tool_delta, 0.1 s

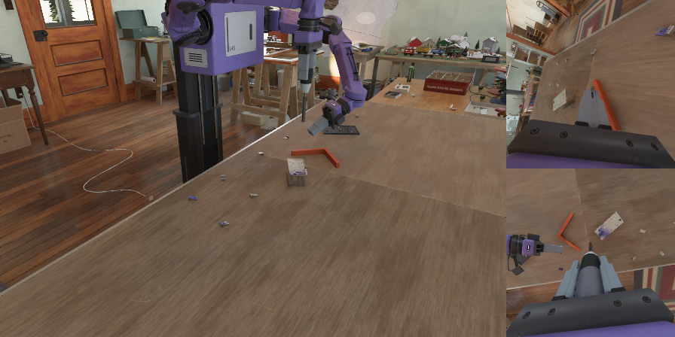R 158 214 1061, 0 100 0, -54 0 -84, 34. L 215 444 1192, -77 50 -40, 28 82 50, 2. Base. Camera 524, 0 45 89, 100 0 0

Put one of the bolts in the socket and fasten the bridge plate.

R500500499500500500490 L493488510508497480499 B500500500
